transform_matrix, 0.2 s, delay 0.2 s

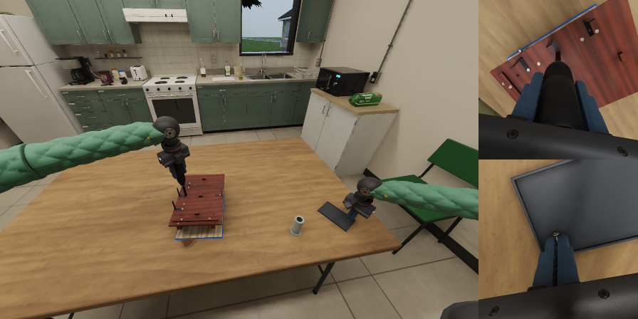R 538 -631 777, 0 -1 -100, 90 43 -1, 2. L 722 150 1019, 1 0 -100, 64 -77 0, 36. Base. Camera 146 -18 1491, 79 -13 -60, -16 -99 0
right matrix: -0.429 0.903 -0.002 0.538 0.903 0.429 -0.008 -0.631 -0.006 -0.005 -1.000 0.777; gripper: 0.002
left matrix: 0.766 0.643 0.009 0.722 0.643 -0.766 0.004 0.150 0.010 0.003 -1.000 1.019; gripper: 0.036
base: 0.000 0.000 0.000

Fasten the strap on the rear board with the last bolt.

right matrix: -0.433 0.901 -0.009 0.539 0.901 0.433 0.011 -0.629 0.014 -0.003 -1.000 0.798; gripper: 0.000
left matrix: 0.766 0.643 0.010 0.722 0.643 -0.766 0.004 0.150 0.010 0.003 -1.000 1.013; gripper: 0.026
